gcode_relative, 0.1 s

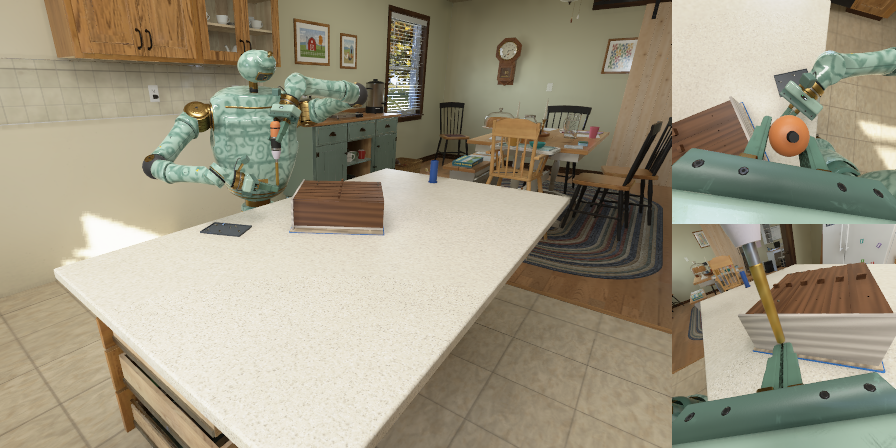R 508 -10 875, -1 95 -31, 100 1 0, 2. L 508 3 1059, 25 -46 -85, -88 -48 0, 35. Base. Camera 1854 -268 1240, -88 33 -35, 35 94 0

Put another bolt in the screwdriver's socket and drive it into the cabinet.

T1 G91 G1 X1.1 Y0.7 Z-0.3 A1.3 B0.0 C0.0 S3.0
T2 G91 G1 X0.0 Y0.0 Z0.0 A0.0 B0.0 C0.0 S0.0
